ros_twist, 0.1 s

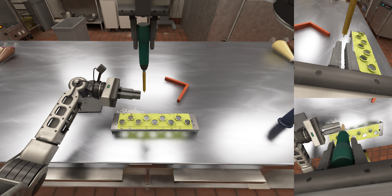R 482 9 289, 2 1 -100, 0 -100 -1, 34. L 480 37 97, 0 -99 -17, -100 0 0, 8. Base. Head 0 45. Camera 122 0 438, 71 0 -71, 0 -100 0

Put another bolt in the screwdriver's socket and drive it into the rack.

right_twist: {linear: {x: -0.135, y: -0.011, z: -0.050}, angular: {x: 0.00, y: 0.00, z: 0.00}}
right_gripper: {position: 0.025}
left_twist: {linear: {x: -0.086, y: 0.009, z: -0.028}, angular: {x: 0.58, y: -0.01, z: 0.01}}
left_gripper: {position: 0.009}
cmd_vel: {linear: {x: 0.000, y: 0.000}, angular: {z: 0.00}}
head: {pan: 0.00, tilt: 0.00}
